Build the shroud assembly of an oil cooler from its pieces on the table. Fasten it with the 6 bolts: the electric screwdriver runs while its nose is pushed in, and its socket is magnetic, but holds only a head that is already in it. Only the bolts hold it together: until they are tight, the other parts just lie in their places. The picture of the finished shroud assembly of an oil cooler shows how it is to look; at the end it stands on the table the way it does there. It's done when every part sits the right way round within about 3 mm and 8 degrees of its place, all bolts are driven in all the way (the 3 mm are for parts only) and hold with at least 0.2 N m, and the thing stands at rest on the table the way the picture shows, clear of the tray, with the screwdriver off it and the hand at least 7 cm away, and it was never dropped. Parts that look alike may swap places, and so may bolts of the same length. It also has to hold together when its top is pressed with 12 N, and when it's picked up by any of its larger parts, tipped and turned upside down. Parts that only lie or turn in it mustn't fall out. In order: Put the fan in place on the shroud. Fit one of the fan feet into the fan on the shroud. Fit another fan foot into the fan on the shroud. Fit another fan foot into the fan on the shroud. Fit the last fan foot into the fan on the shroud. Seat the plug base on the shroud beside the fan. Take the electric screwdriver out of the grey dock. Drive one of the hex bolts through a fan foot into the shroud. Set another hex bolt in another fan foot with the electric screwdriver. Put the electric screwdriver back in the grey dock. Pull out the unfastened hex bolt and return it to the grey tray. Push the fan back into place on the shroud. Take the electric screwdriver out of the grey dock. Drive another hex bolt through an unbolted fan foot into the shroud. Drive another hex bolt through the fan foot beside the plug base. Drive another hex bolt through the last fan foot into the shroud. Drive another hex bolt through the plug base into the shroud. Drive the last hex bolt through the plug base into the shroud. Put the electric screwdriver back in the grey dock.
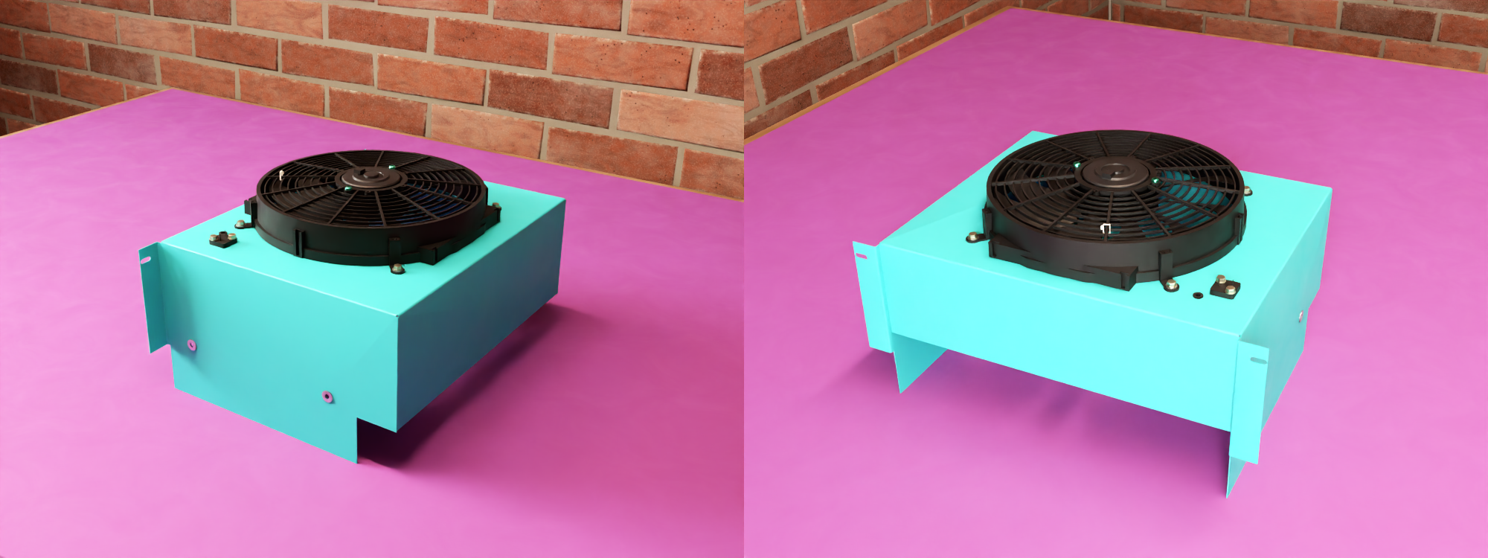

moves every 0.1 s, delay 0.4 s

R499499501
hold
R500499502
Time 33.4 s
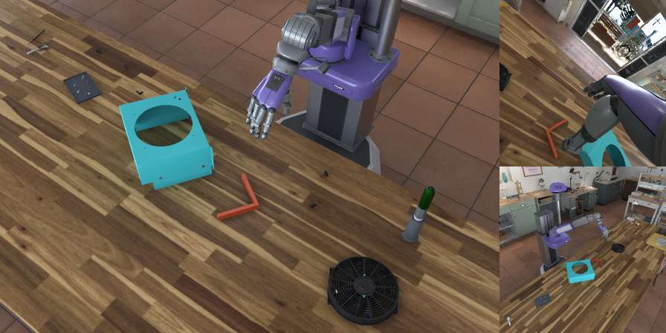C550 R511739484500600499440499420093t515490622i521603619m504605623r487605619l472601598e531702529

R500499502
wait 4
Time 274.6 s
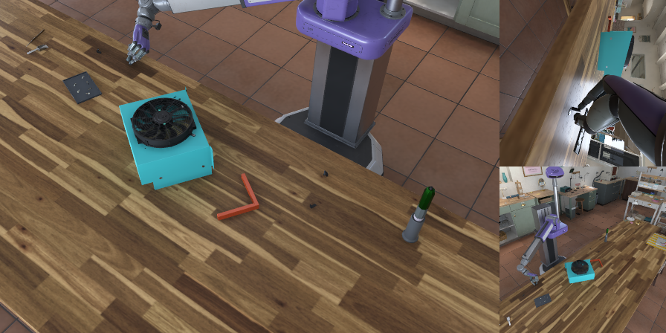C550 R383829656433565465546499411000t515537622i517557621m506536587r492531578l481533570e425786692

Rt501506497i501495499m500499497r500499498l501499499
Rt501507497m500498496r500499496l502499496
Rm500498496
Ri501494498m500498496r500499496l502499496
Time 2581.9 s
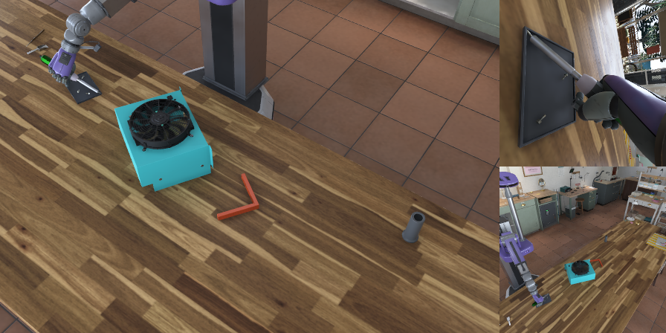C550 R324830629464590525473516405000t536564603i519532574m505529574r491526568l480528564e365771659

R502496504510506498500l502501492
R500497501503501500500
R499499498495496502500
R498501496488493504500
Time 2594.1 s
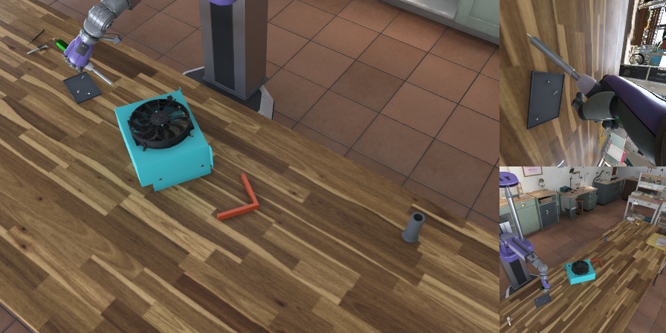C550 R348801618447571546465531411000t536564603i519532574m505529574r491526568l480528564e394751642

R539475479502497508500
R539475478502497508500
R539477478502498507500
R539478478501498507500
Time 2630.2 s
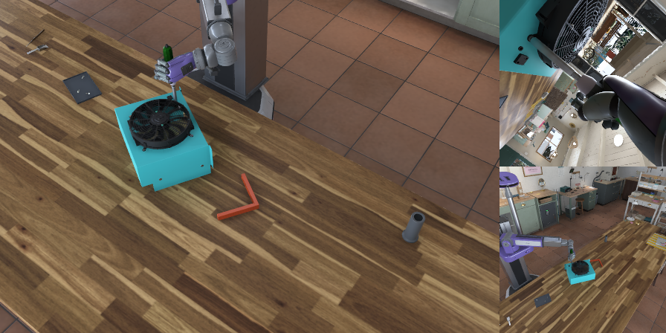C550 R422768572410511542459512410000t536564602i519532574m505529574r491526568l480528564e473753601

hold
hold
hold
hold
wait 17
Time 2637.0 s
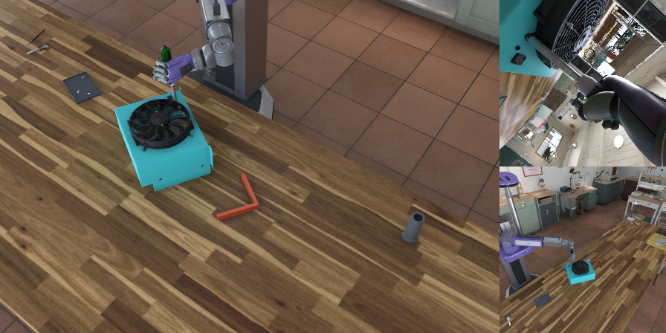C550 R421768571410511542459512409000t535565602i519532574m505529574r491526568l480528564e472753600

hold
hold
Rt498504497
hold
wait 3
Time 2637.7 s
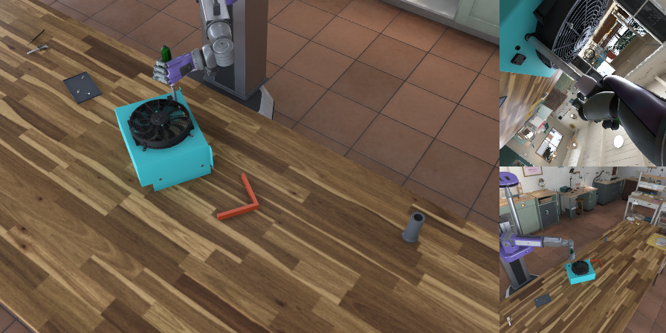C550 R421768571410511542459512409000t534565602i519532574m505529574r491526568l480528564e472753600

Rl503501494
hold
Rt499503498
hold
hold
R498501499t498503499
R497501498
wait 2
R499502500
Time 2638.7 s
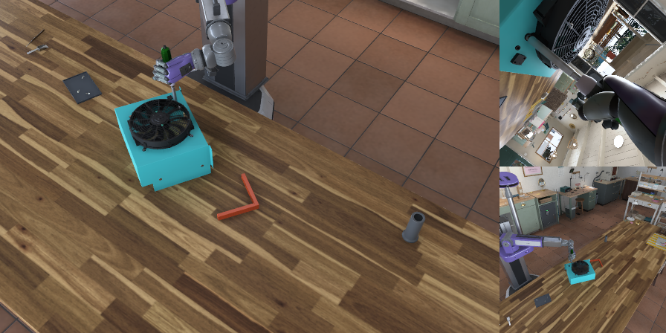C550 R421768571410511542459513410000t534566601i519532574m505529574r491526568l480528564e472753600

hold
hold
R499502500
hold
R499502500l502500493
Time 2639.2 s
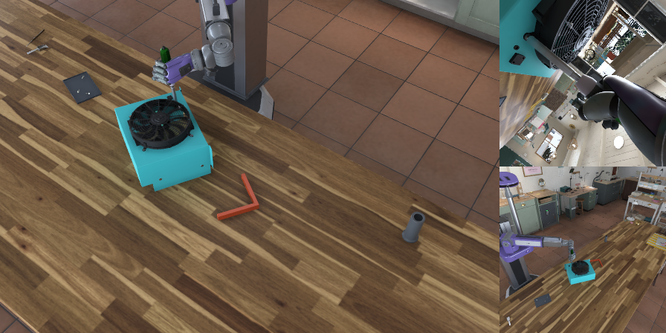C550 R421768571410511542460513409000t534565602i519532574m505529574r491526568l480529564e472753599

hold
R499502500
Rt499504497
hold
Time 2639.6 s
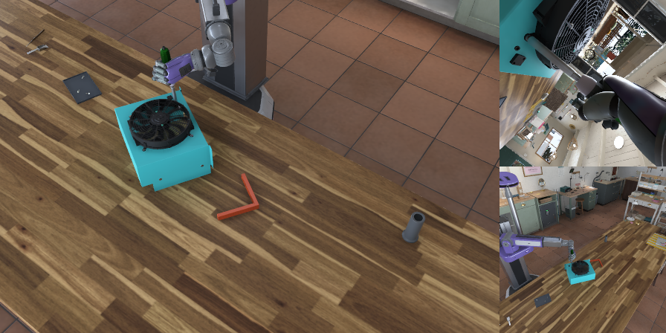C550 R421768571410512542460513409000t534565602i519532574m505529574r491526568l480529564e472753600

R499502500
hold
Rt498504498
R499502500
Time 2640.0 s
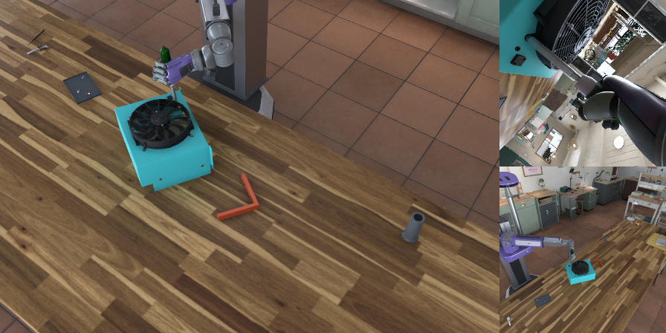C550 R421769571410512542460513409000t535565602i519532574m505529574r491526568l480528564e472753600

hold
R499503500
hold
hold
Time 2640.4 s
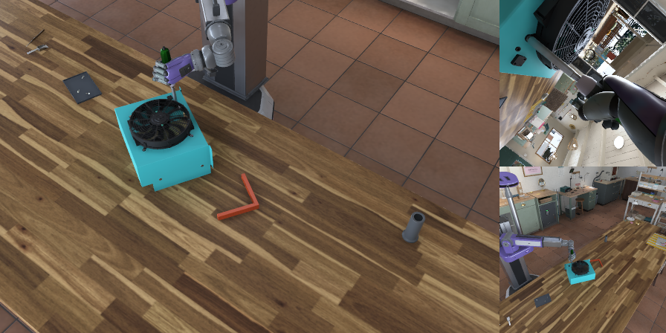C550 R421769571410512542460513409000t535565601i519532574m505529574r491526568l480528564e472753600

hold
R498502500
hold
hold
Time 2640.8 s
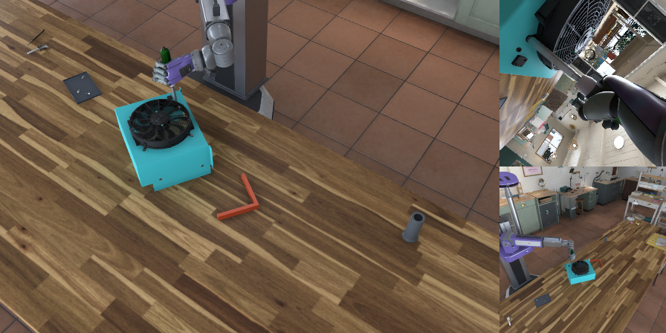C550 R421769571410512542460513409000t534565602i519532574m505529574r491526568l480528564e472753600

R499502500
hold
R499503500
hold
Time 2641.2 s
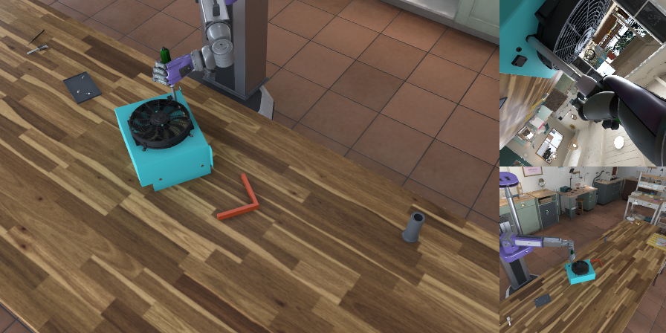C550 R421769571410512542460513409000t534565602i519532574m505529574r491526568l480528564e472753600

hold
hold
hold
hold
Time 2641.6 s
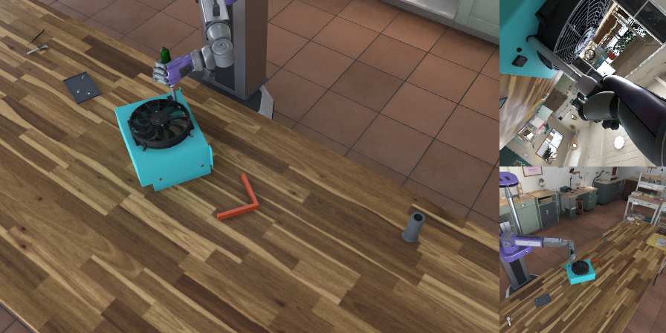C550 R421769571410511541460513409000t534565602i519532574m505529574r491526568l480529565e472754600

Rl503500492
hold
Rl502500492
hold
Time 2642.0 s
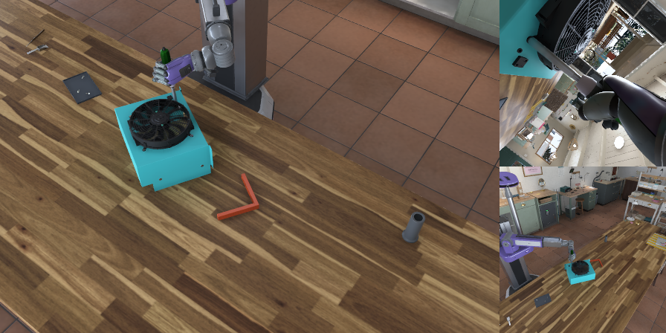C550 R421769571410512542460513409000t534566602i519532574m505529574r491526568l480528565e472754600

Rl502500491
hold
R499501501
R501499502t499503498
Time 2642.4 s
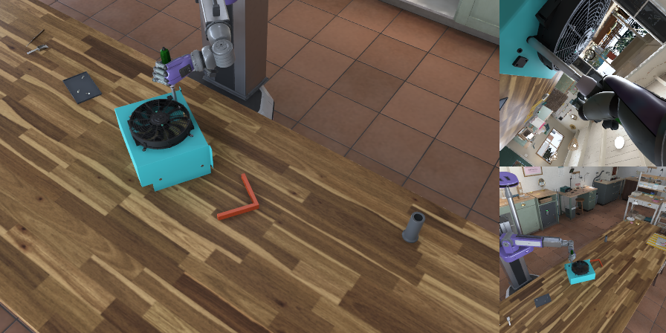C550 R421769571410512542460513409000t534566602i519532574m505529574r491526568l480528565e472753600

R502497503
R503495504
R502492504t499503499l503501491
R501486503
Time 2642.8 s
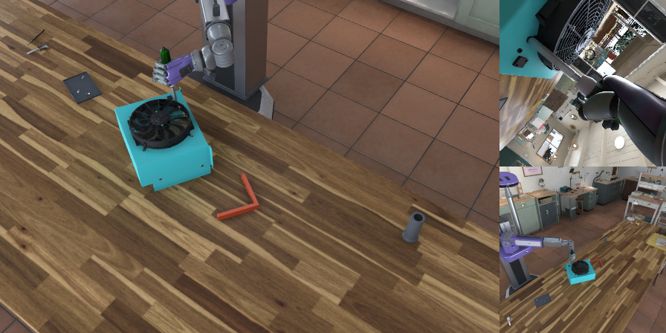C550 R421769571410512542460513409000t534566601i519532574m505529574r491526568l480528565e472753600

R500485502t499500500
R500491501
Rt499500500
hold
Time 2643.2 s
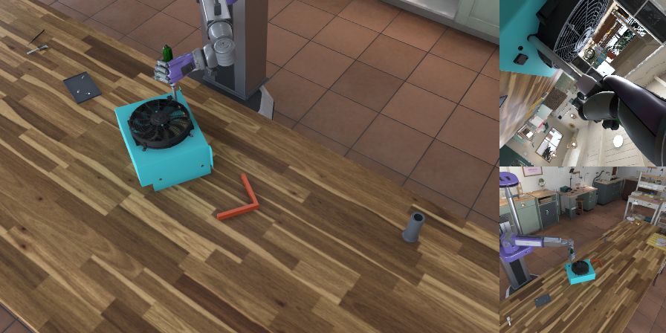C550 R422767572410510542459512410000t535566601i519532574m505529574r491526568l481528564e473751601

Rl502501492
hold
hold
Rl501502492
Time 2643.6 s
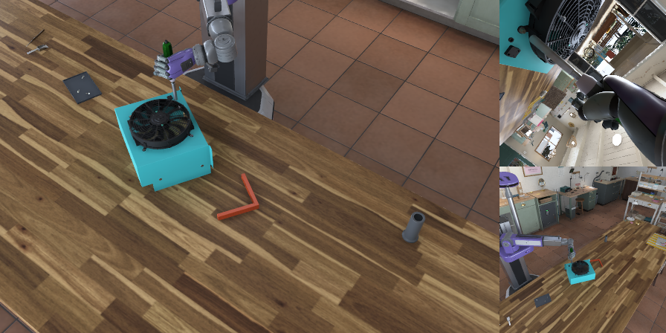C550 R422764572410510542459512410000t535565602i519532574m505529574r492526568l481528564e474750601

hold
hold
hold
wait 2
Rl502501491
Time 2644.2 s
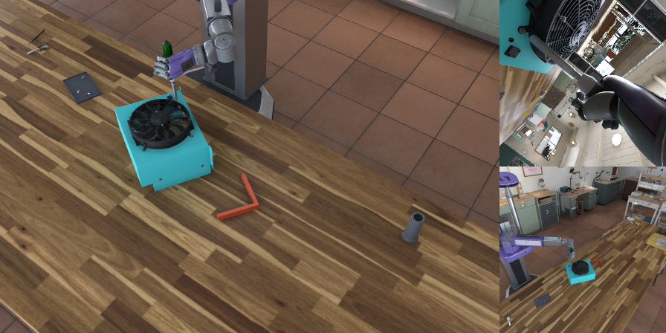C550 R422764572410510542459512410000t535565602i519532574m505529574r492526568l480529564e474750601

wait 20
Rl502500491
hold
hold
hold
hold
Rl501501491
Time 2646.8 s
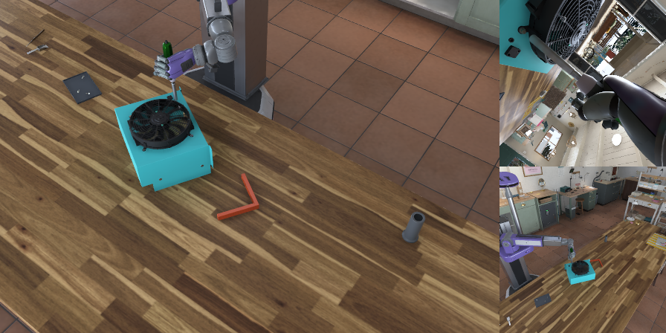C550 R422764572410510542459512410000t535565602i519532574m505529574r492526568l481528564e474750601

hold
hold
hold
hold
hold
Rl502502491
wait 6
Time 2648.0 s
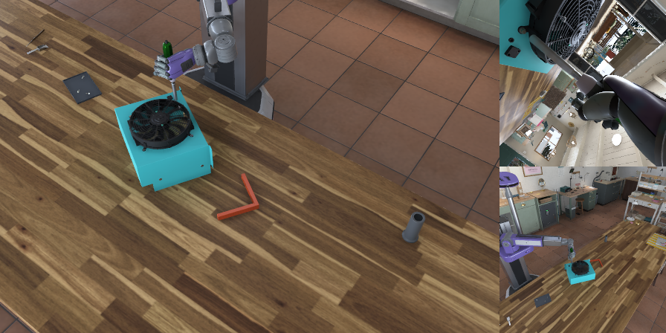C550 R422764572410510542459512410000t535565602i519532574m505529574r492526568l481528564e474750601

hold
hold
Rl501502492
hold
hold
Rl502501491
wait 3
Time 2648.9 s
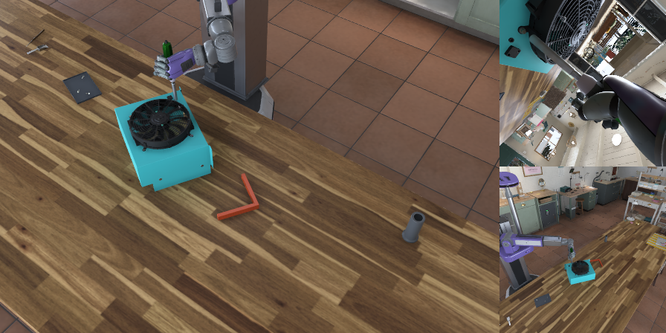C550 R422764572410510542459512410000t535565602i519532574m505529574r492526568l480529565e474750601

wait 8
Rl502500491
hold
hold
hold
hold
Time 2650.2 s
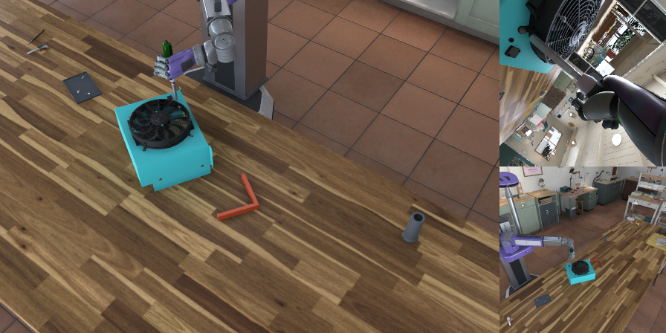C550 R422764572410510542459512410000t535565602i519532574m505529574r492526568l481529564e474750601

hold
hold
hold
hold
Rl501501492
hold
hold
hold
hold
Rl502501491
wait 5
Rl502502492
hold
hold
Rl501501491
hold
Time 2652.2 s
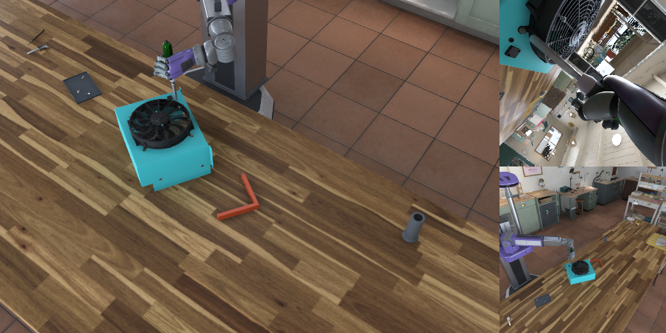C550 R422764572410510542459512410000t535565602i519532574m505529574r492526568l481528564e474750601

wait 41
Rl502500491
hold
hold
hold
hold
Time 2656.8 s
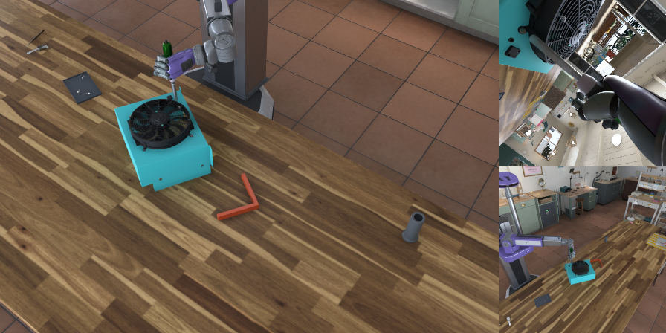C550 R422764572410510542459512410000t535565602i519532574m505529574r492526568l480528564e474750601

Rl501501491
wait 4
Rl502502491
hold
hold
hold
R498496504498502497500
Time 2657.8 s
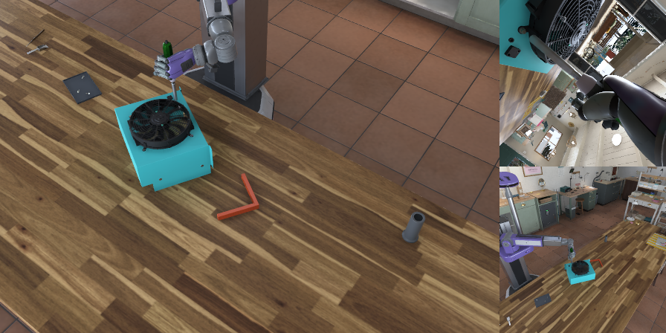C550 R422764572410510542459512410000t535565602i519532574m505529574r492526568l480528564e474750601

R495493508496504494500
R489493515494506491500
R483496523491509490500l501501492
R478501531489512491500
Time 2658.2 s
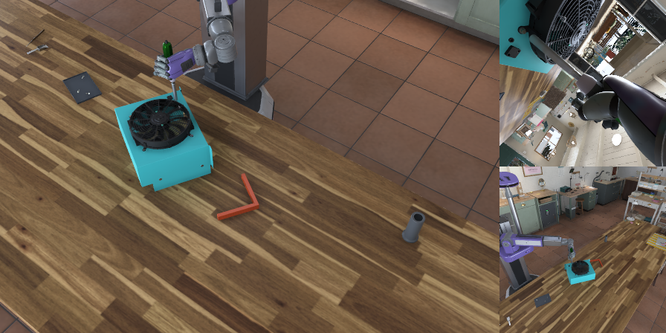C550 R422764573411511543458512410000t535565602i519532574m505529574r492526568l481528564e473749601

R476506534489514493500
R474510537489515495500
R473513538490516496500
R471516540490516496500
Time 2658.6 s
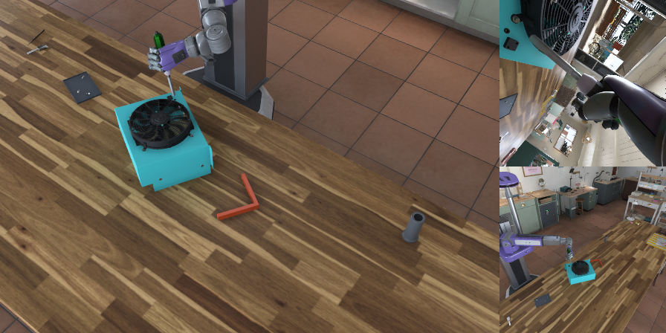C550 R416764582419527551448507415000t535565602i519532574m505529574r492526568l480528564e466743605

R471517539490515496500
R472518539491514496500
R472518539491514496500
R472519539491514497500
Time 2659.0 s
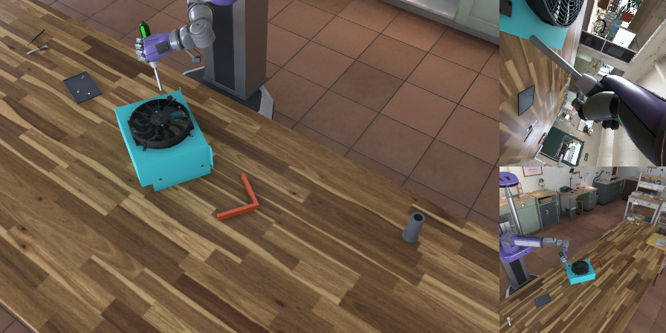C550 R405770598433540563431499428000t535565602i519532574m505529574r492526568l480528564e455745613

R472520540491514497500l502502492
R473520538492514497500
R473521537492514497500
R473522537491514497500
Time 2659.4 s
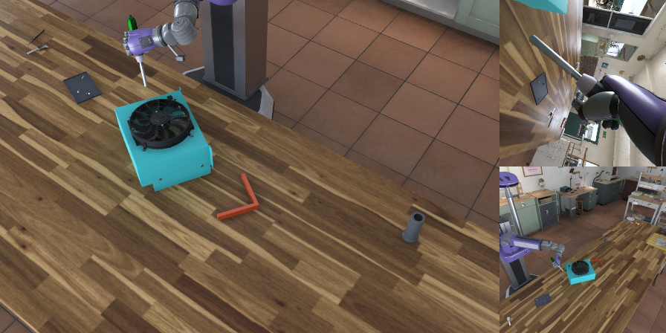C550 R394779615449552569418494443000t535565602i519532574m505529574r492526568l480528564e443749622

R472522539491514497500
R472522538492515497500
R472523538492515497500
R474523537491515497500
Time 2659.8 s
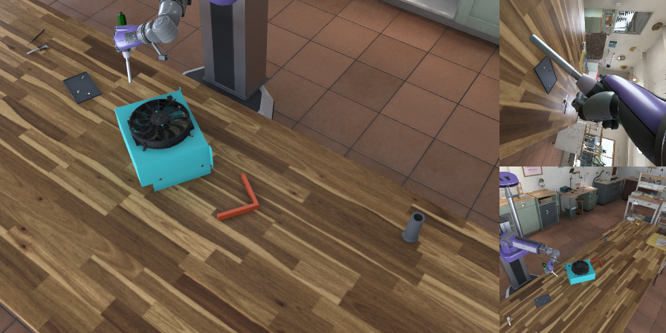C550 R384789631465562570408491462000t535565602i519532574m505529574r492526569l481529564e430753632

R474524539491516498500l501501491
R474525538491516498500
R475526536491516498500
R477526533490516498500l502501491
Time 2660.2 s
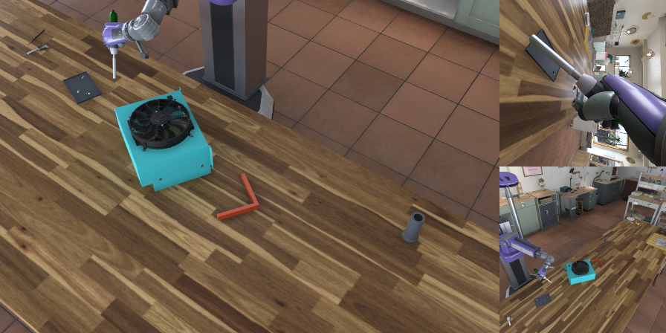C550 R373799646483571568402492484000t535565602i519532574m505529574r492526569l481529564e416758642

R478527532490516498500
R480527528490515498500
R483527525489515498500
R487524519490513498500
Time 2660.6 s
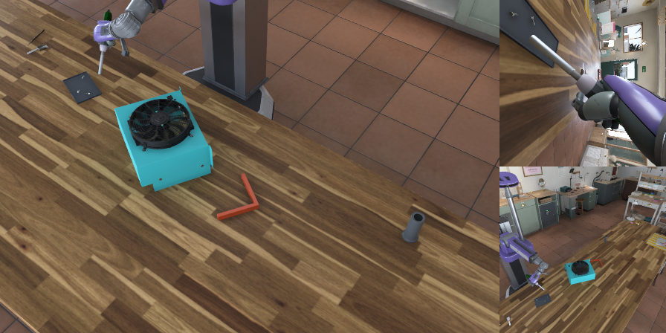C550 R364811661501580560401495509000t535565602i519532574m505529574r491526568l480528564e402763653

R492518513492510499500
R495510507494506500500
R498503503
hold
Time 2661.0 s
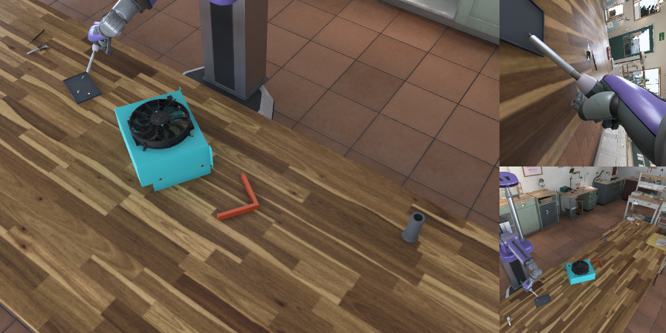C550 R357823671516587546405501530000t535565602i519532574m505529574r491526568l480528564e391769661

R500499500
hold
hold
hold
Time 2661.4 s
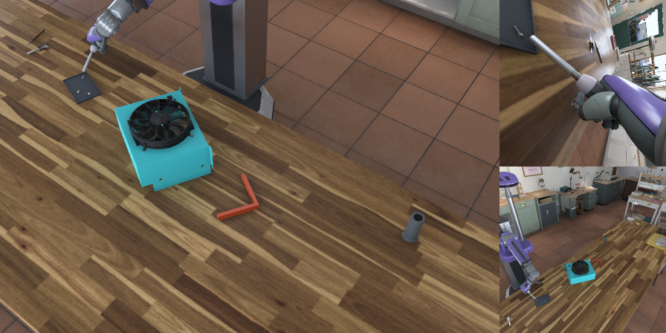C550 R356826673518589541407503535000t535565602i519532574m505529574r491526568l480528564e389770664

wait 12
Rl502500491
hold
hold
hold
hold
hold
Rl502501491
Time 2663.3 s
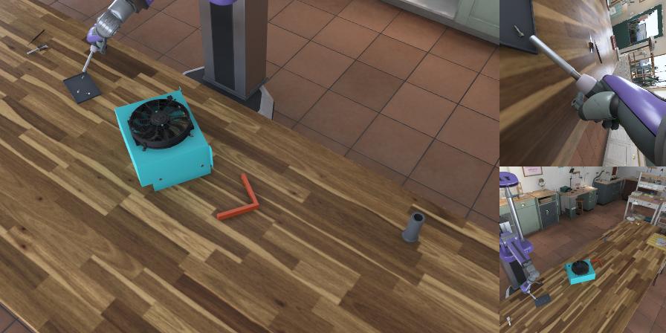C550 R356826673518589541406503535000t535565602i519532574m505529574r492526568l480528564e389770664

hold
hold
hold
hold
Rl501501492
hold
Rl502502492
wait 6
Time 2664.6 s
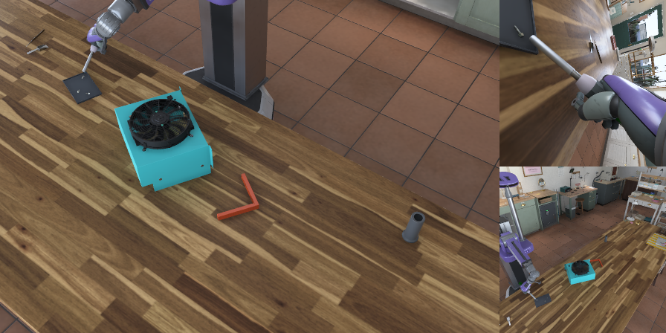C550 R356826673518589541406503535000t535565602i519532574m505529574r491526568l480528564e389770664

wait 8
Rl501501491
hold
hold
R500500499
R501504497l502501491
R501506496500501501500
R500506497
R499504498
R498501497
R498499495
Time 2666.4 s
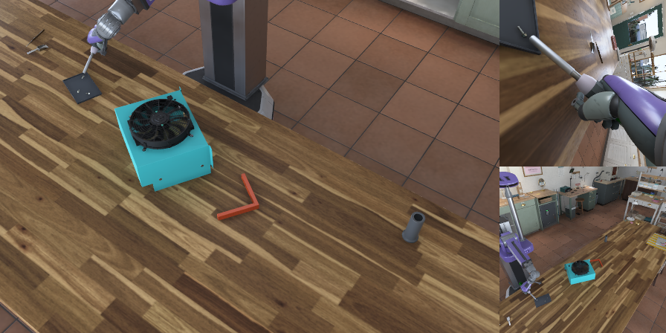C550 R356828672518589541407502536000t535565602i519532574m505529574r491526568l480528564e389772662

R497499494
R496499494
R496499492
R495499491
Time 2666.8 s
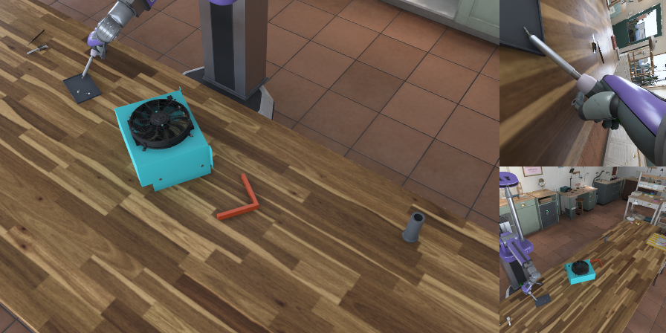C550 R356829670518589541407502536000t535565602i519532574m505529574r491526568l480528564e388773661

R495499491
R495498492
R496499492
R495499491
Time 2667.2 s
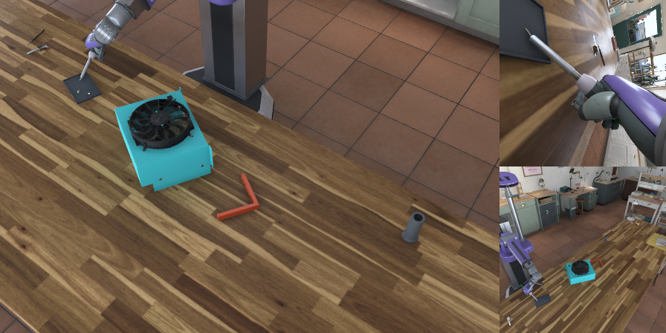C550 R354829667518589541407502536000t535565602i519532574m505529574r491526568l480528564e387773657

R495499492
R495498492
R495498492
R495499491
